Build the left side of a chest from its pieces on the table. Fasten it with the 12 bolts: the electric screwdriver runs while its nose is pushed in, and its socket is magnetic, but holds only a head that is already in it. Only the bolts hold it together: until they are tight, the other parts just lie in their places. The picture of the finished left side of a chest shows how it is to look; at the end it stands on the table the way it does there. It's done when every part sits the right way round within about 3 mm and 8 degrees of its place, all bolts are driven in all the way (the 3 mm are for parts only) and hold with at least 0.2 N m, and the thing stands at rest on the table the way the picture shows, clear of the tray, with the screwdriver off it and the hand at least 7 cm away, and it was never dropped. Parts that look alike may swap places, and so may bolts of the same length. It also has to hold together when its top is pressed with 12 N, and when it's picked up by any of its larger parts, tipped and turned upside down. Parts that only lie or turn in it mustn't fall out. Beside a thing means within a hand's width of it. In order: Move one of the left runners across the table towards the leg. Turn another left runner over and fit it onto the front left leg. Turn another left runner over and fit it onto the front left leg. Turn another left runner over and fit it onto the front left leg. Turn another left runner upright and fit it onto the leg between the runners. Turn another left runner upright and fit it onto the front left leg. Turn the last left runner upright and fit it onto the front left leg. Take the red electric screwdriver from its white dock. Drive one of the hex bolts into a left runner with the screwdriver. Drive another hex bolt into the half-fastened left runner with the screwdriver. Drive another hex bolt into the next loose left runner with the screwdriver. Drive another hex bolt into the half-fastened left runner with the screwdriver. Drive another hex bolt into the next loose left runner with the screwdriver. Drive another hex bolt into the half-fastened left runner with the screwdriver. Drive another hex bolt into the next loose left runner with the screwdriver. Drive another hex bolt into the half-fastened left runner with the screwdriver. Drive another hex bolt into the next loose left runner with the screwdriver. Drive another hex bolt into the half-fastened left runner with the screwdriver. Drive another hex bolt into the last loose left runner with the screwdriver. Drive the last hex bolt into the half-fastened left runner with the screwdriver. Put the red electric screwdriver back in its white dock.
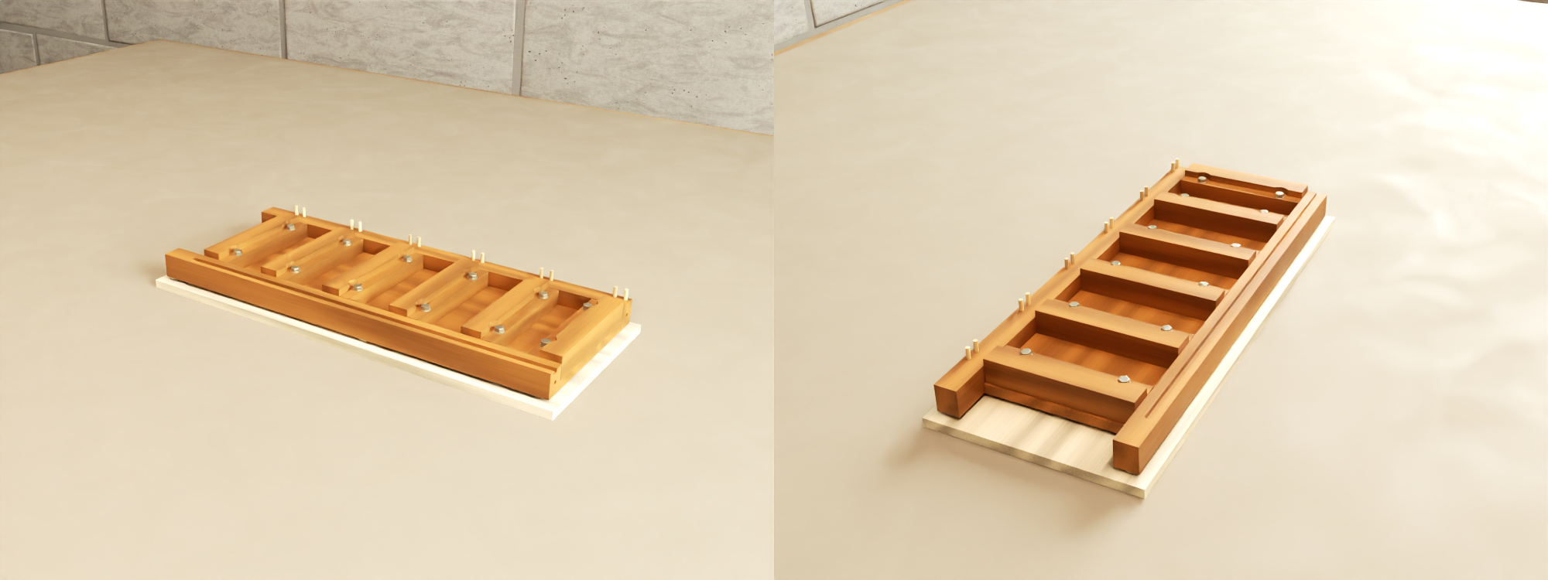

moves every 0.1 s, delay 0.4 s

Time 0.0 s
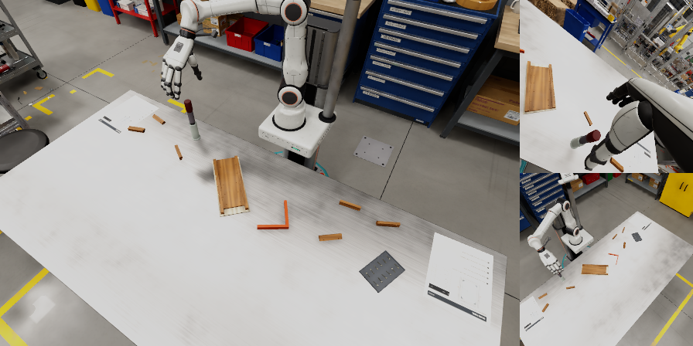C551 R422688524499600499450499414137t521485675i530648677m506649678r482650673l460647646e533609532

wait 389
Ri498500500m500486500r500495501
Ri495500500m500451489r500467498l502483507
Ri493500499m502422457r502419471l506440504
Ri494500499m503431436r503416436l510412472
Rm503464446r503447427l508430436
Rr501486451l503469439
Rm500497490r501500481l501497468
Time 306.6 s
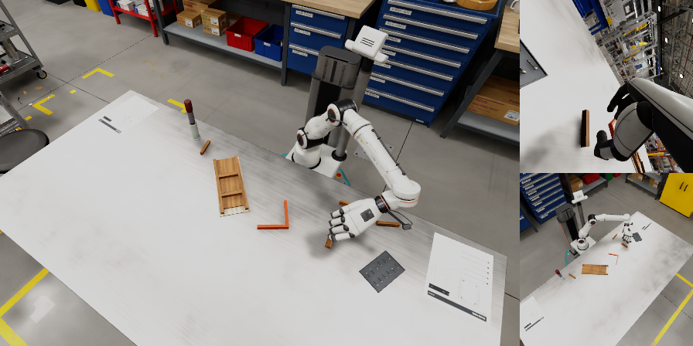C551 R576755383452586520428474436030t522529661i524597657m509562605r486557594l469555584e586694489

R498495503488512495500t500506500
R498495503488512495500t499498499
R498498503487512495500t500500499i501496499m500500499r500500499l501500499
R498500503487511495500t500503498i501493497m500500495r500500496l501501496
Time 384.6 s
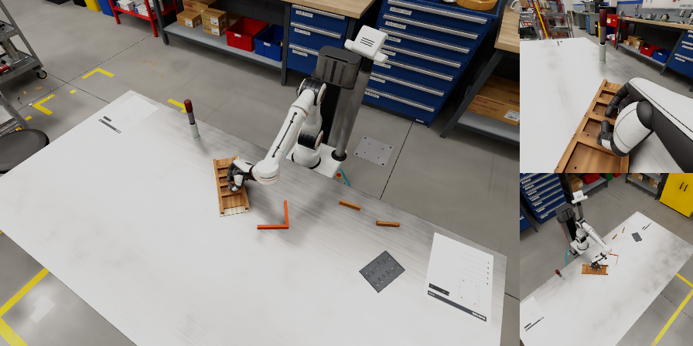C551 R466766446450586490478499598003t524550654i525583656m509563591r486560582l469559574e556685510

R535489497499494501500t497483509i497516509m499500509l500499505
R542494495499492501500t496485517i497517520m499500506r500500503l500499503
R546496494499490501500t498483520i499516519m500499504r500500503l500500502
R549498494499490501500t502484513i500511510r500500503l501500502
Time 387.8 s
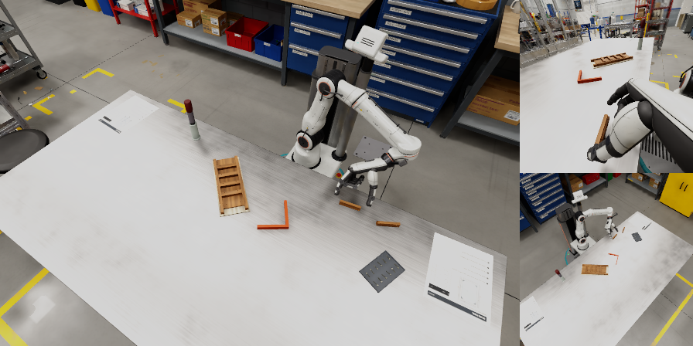C551 R602757424474578443408498539080t522497677i521635678m509562605r486557594l470555585e577682522

hold
hold
hold
hold
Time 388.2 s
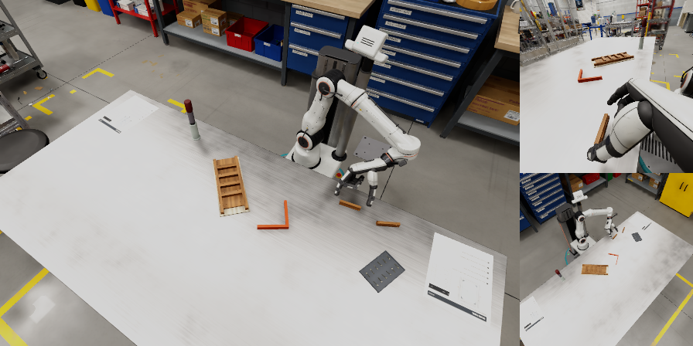C551 R602757424475578442408498538080t522497677i521635678m509562605r486557594l470555585e577682522

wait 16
R499503500
R499509500
R498514500
R498515499
R499513500
R499511501
R499508501
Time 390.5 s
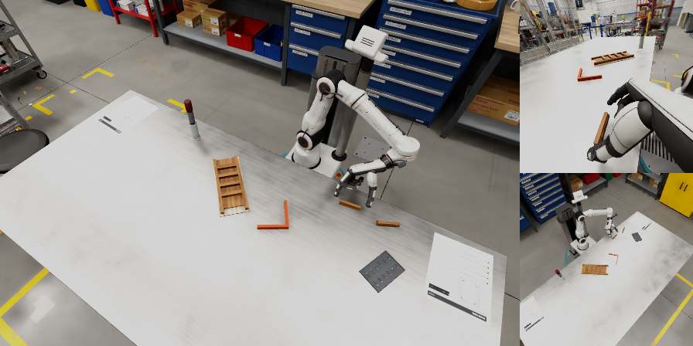C551 R602760424475578442408498538080t522497677i521635678m509562605r486557594l470555585e578682521

R499506500
hold
hold
hold
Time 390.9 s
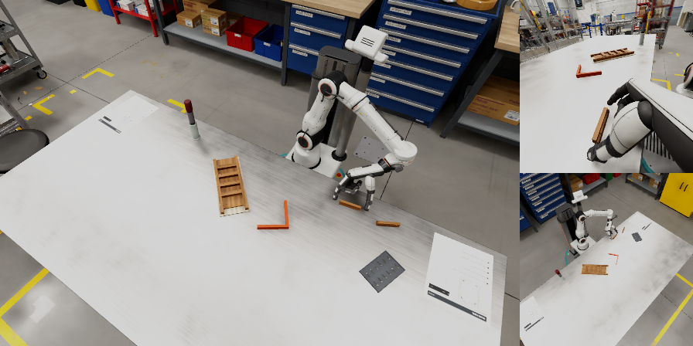C551 R602766424475578442408498538080t522497677i521635678m509562605r486557594l470555585e579683520

R500500500
hold
Rt499501500i500498500
R499500501t499506500i500493500
Rt499510500i500489500
Rt499510500i500489500
Rt499510500i500489500
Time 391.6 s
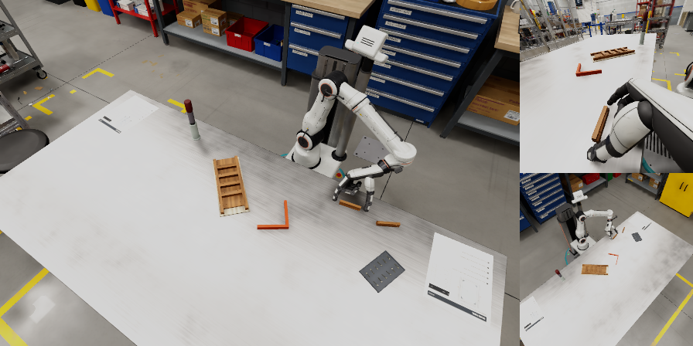C551 R602767423475578442408499538079t522498677i521633678m509562605r486557594l470555585e579683520

Rt499510500i500489500
Rt499510500i500489498
Rt499498500i499500500
Rt499503500i500496500m500500499r500501499l500500499
Rt499509500i501490501m500500495r500500496l500500496
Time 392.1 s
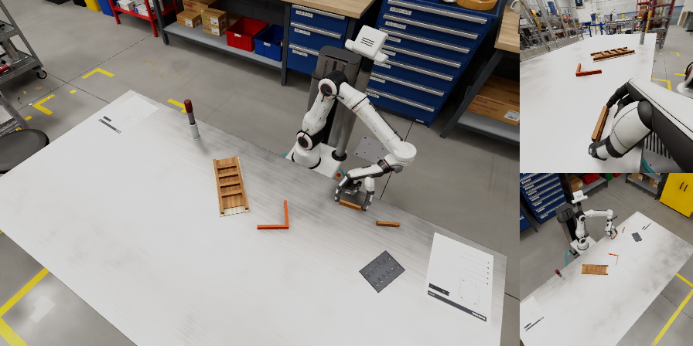C551 R602767424475578442408499538065t523506677i522623678m509562605r486557594l470555585e579683520

Rt499515500i501486500l501501496
Rm500500495r500500496l501501496
Rt499517499i500485499m500500496r500500496l501501496
Ri501485499m500500496r500500496
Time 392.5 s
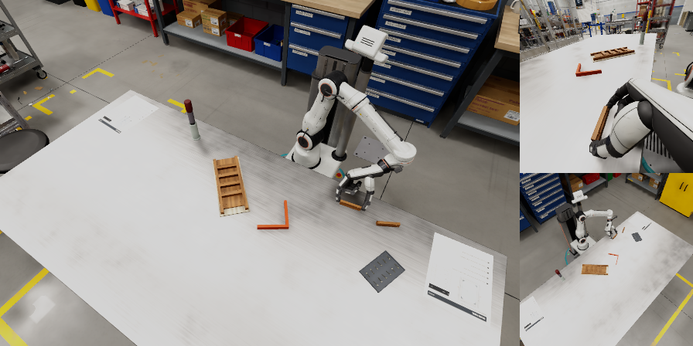C551 R602767424475578442408499538061t523508677i521619678m509562605r486557593l470555584e579683520

Rm501500496r500501496l500501497
R499501500t500515500m501500496r499501496l500501497
Rm500500496r499501496l500501497
Rm500500496r499501496l500501497
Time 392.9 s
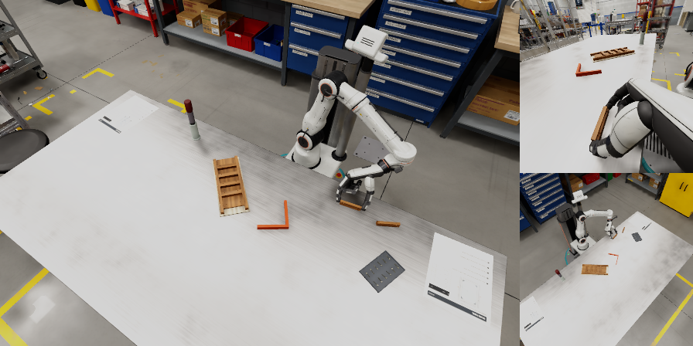C551 R602767424475578442408499538059t522510677i522617678m509562599r486557588l470556579e579683520

Rm500501496l500501497
Rr500502498l500501498
Rm500502498
Rr500502499
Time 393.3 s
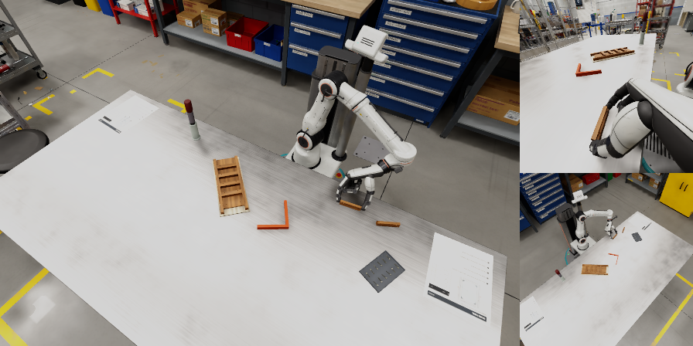C551 R602767424475578442408498538059t522510677i522617678m509562594r486558583l470558575e579683520

R499495500500501500500r499502499
R499488500500501499500
R499483500501502496500
R499482499503505494500
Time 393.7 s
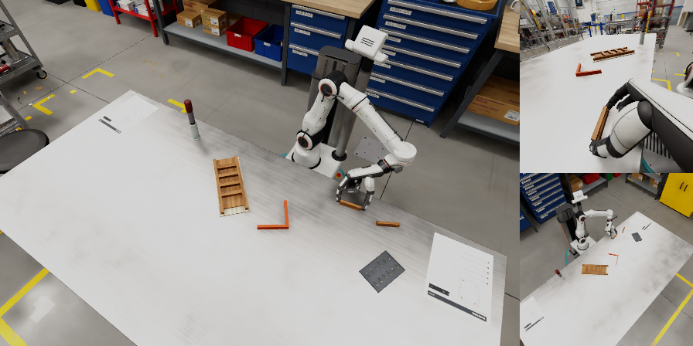C551 R602767424475578442408499538059t522510677i522617678m509564589r486559580l469559573e579683520

R498487499504508491500
R498494498505509488500
R497496498505510487500
R497497498506510487500
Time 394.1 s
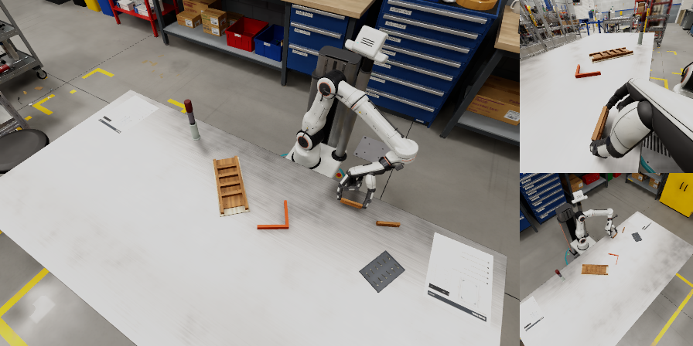C551 R602762424476579444409502541060t522510677i522617678m509564589r485561580l469559572e578683521

R497498498506510486500
R497498498506510486500
R497497499505510486500
R496497499505510486500
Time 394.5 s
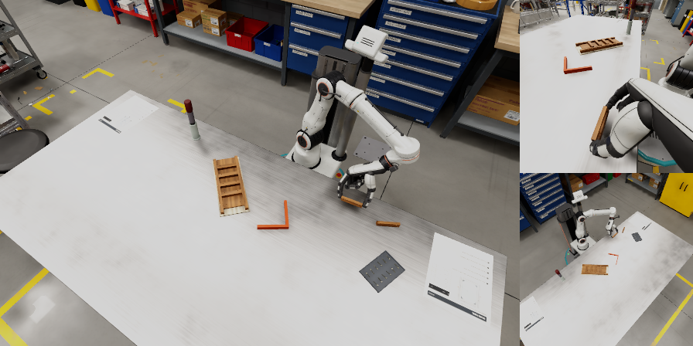C551 R601759423485588455418515556060t522510677i522617678m509564589r485561580l469559572e577683519

R496497499506510486500
R497497499506510486500
R497497499506510486500
R497498499506510486500
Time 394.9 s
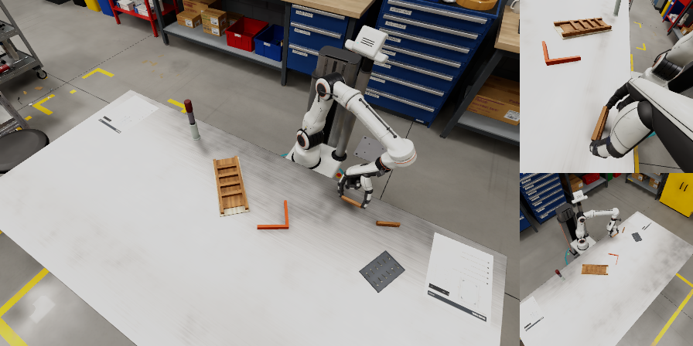C551 R601759423498593464433526570060t522510677i522617678m509564589r485561580l469559572e576683517

R496498499506510486500
R496498499506510486500t501516500
R496499500505511486500
R496501500505510487500
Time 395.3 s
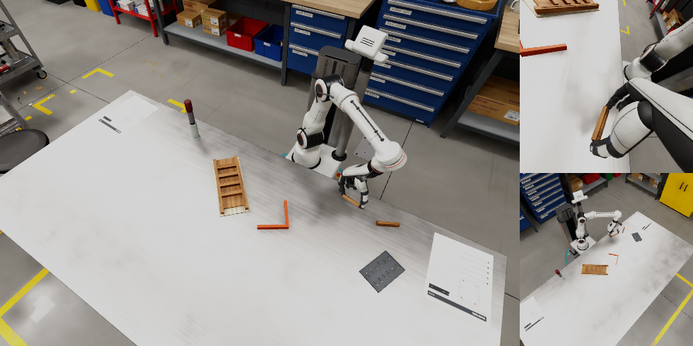C551 R601758423511595471449531580060t522510677i522617678m509564589r485561580l469559572e575683515

R496502500506510486500
R496503500506510486500
R496503500506510486500
R497502500506510486500t501515499
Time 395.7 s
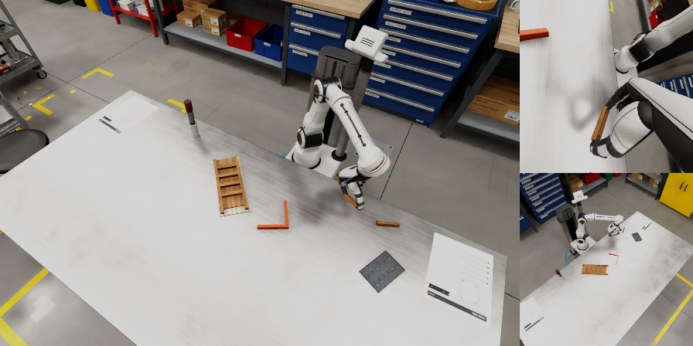C551 R600758423527593476470532590059t522510677i522617678m509564589r485561580l469559572e572683513

R497501500505511486500
R497502501505511486500
R497502502506510486500
R497501501506510486500
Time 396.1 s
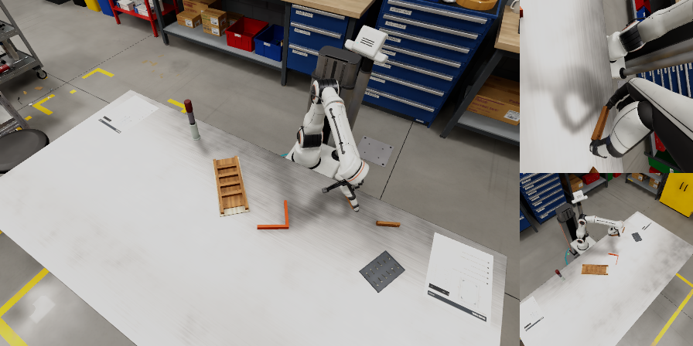C551 R600759423543588479491527596059t522510677i522617678m509564589r485561580l469559572e570684510

R497501501505510486500
R497502501505510486500i500485499
R497503501505510487500
R497504501505509488500
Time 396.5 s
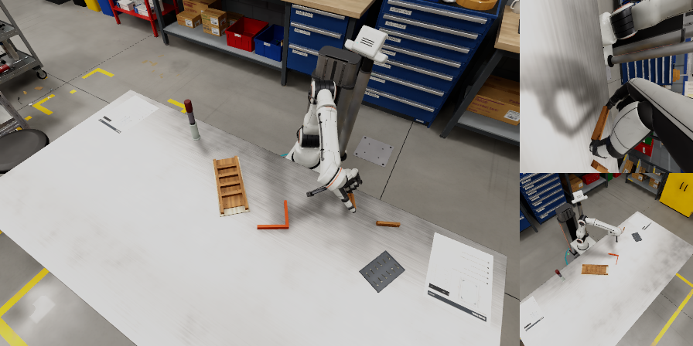C551 R600760423557579478512518598059t522510677i522617678m509564589r485561580l469559572e567684509

R498506502504507491500
R499510502502505494500
R499512501501503496500
R499512501
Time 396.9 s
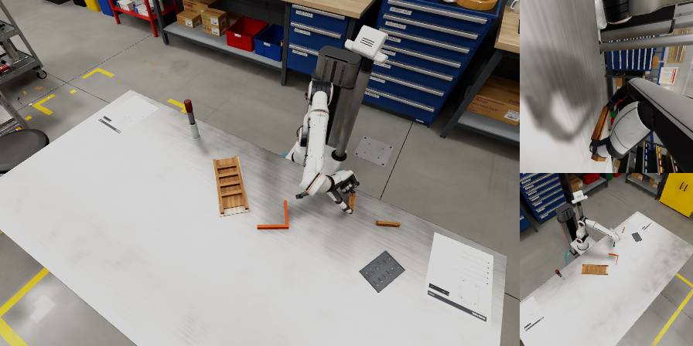C551 R599761422568568474530506595059t522510677i521617678m509564589r485561580l469559572e564685508

R499510501500500499500i502485499
R499507501
R499504501
hold
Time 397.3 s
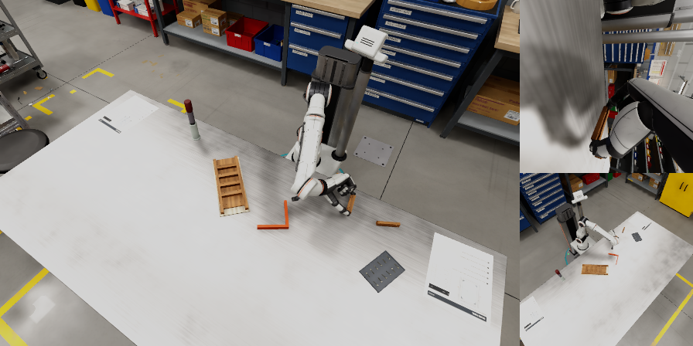C551 R599765423572563472537500593059t522510677i521617678m509564589r485561580l469559572e563685506

hold
hold
hold
hold
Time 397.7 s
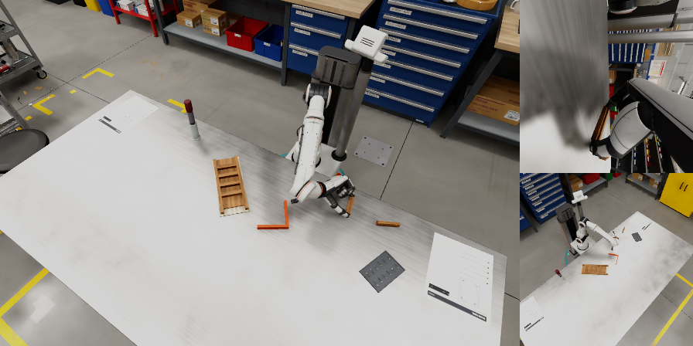C551 R599768423573562472536500593059t522510677i521617678m509564589r485561580l469559572e562685505

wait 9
Rt500515500i501486499
Rt500507500i500493500
Rt500499500i500501500
hold
Rt500498500i500502500
Rt500498500i500502500
Rt500497500i500503500
Rt500492500i500510500m500498507r500498506l500499502
Rt499490500i500513500m500499508r500498505l501497508
Rt499494500m500499508r501496506l501498505
Rm500500508r500499507l502497505
Rm500499507r500499506l501498504
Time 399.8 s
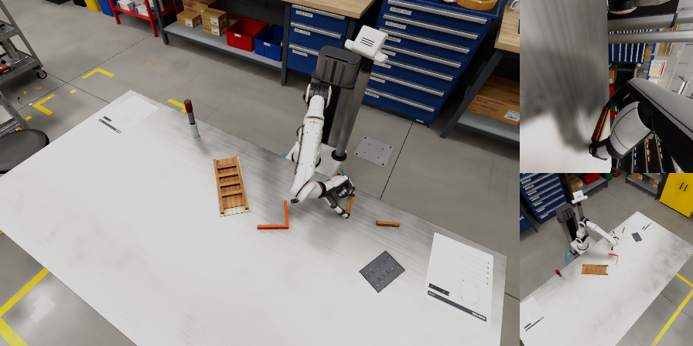C551 R599768423573563472536500593066t522506677i521621678m509564589r485561580l469559572e562685505

Rm500499506r500500506
hold
Rm500500502r500500503l500501502
hold
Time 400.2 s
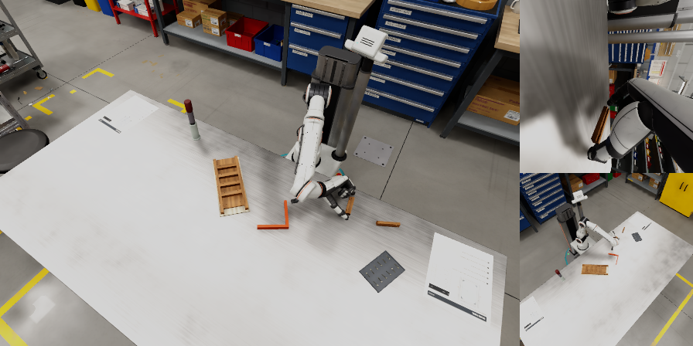C551 R599768423573563472536500593078t521499677i521633678m509562600r486557589l470555579e562685505

Rl500501502
hold
hold
hold
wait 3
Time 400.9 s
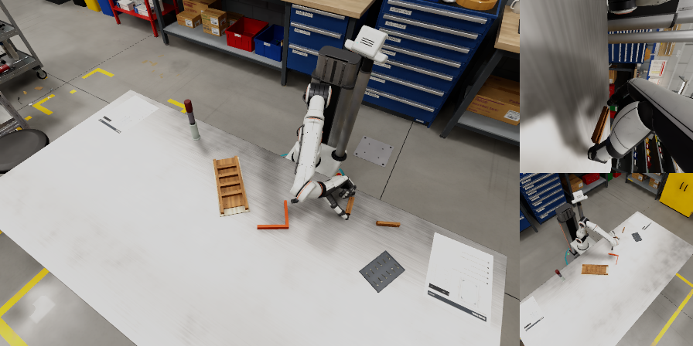C551 R599768423573563472536500593078t521499677i521633678m509562605r486557594l469555584e562685505

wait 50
R500492501
R500483501500500501500
R501476501499497504500t500506500i500495500
R501474500497494506500t500511500i500489500
R501479498496491509500t500511500
R502487498495489512500t500511500i500490500
R503493498495489513500t500510500i500489500
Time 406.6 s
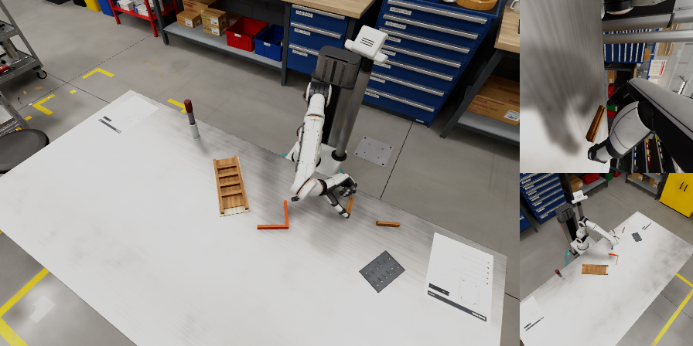C551 R599764423572564472536501593078t521499677i521633678m509562605r486557594l469555584e563685506

R502495499495489513500t500510499i500489496
R502496499494488512500t500509495i500489489
R502496499494488513500t500509490i502488480
R503496500494488513500t501509483i502490483
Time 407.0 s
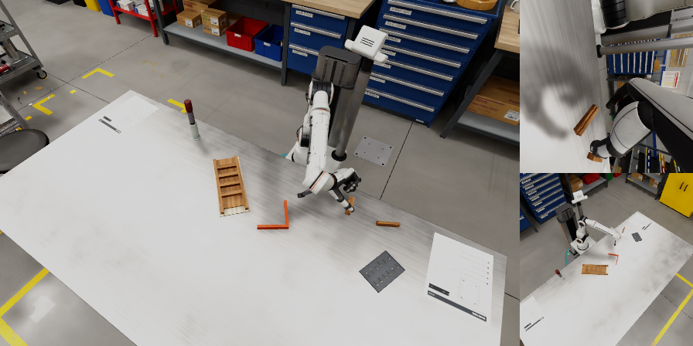C551 R599756422565573477521511597058t521512677i521620678m509562605r486557594l469555584e565685507

R503495500495489513500t501505488i503490490
R502495500495489513500t501503491i502490497
R502495500494488513500t501507493i501490499
R502495501494488513500t502512495i501489500
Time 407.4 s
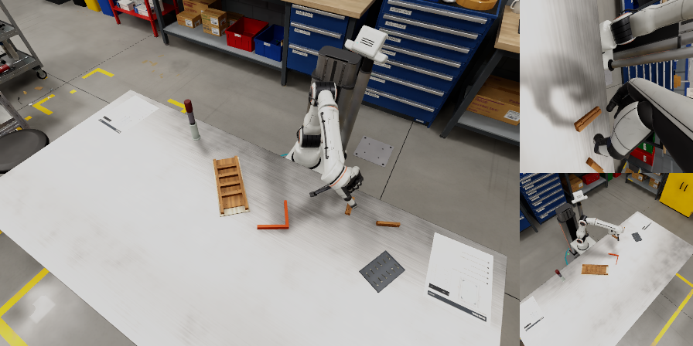C551 R600755421553583481500522598036t521525670i522603663m509562605r486557594l469555584e567685507

R502494500494489513500i500495500
R502495500495489513500t501507499i501495500
R502495500495489513500t500506500
R502496500494489514500t499499500i500499500
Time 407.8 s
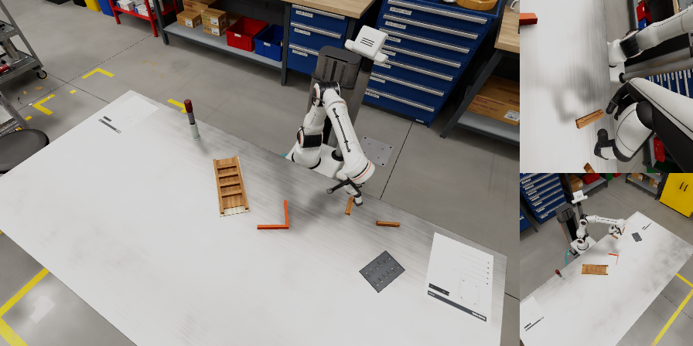C551 R600754421539590482478528593023t523533656i525591656m509562605r486557594l469555584e571685507

R503498501494489513500t500500499i500496498m500500499r500500498l501500499
R503501501494489513500t501503498i501493497m500499495r500500496l501501496
R502502501494489513500t501508497i501491496r500500496
R502502501495488513500t501508497i501494497m500500495r500500496l501501496
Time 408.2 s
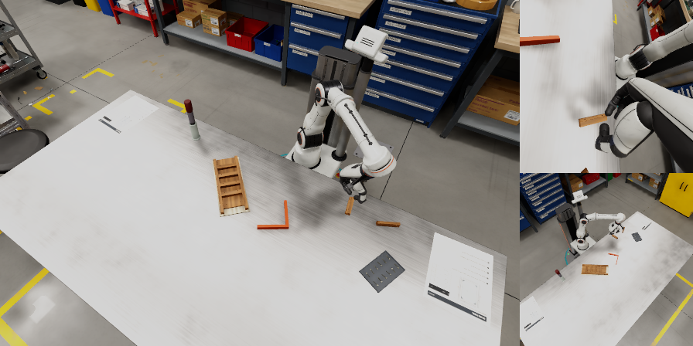C551 R600752421524595480456529585009t524543655i526585657m509562605r486557594l469555584e574685508

R502501501495489513500t500506499i500497499m500500495r500500496l501501497
R502501501494489513500t500500503i499507504m499500503r500500503l500499504
R502501501494489513500t499499503m499501507r500500503
R502501502495489513500i499507503
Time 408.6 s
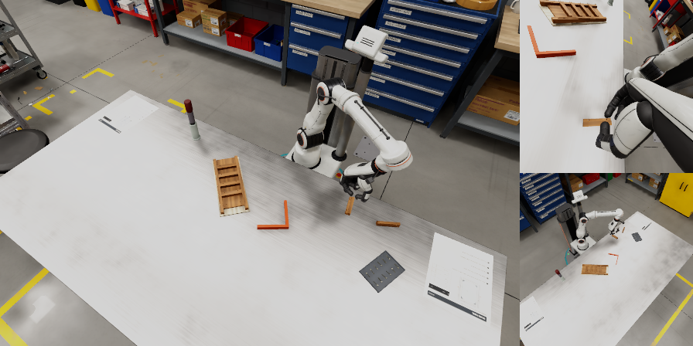C551 R601752420508596475437525573001t525547652i527578653m509561601r486557590l470556581e576684511

R502501502494489513500m500501503r500500502
R502503502494489513500m500500501r500500502
R502505502495489512500
R501511501496491510500
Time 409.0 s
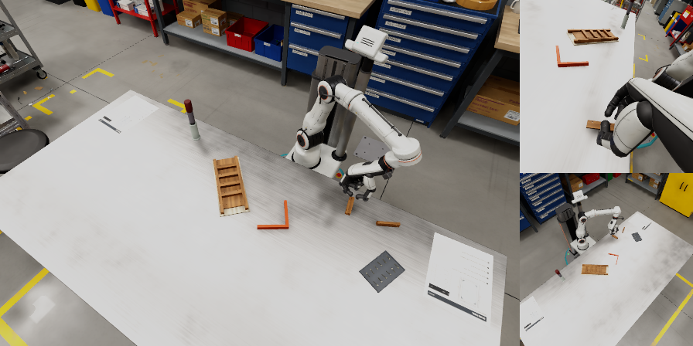C551 R601753420493594466419514557003t524549654i526584657m509562604r486557592l470555584e578683515

R500518501496493508500
R500521501498496505500
R499517501499498502500
R499513501
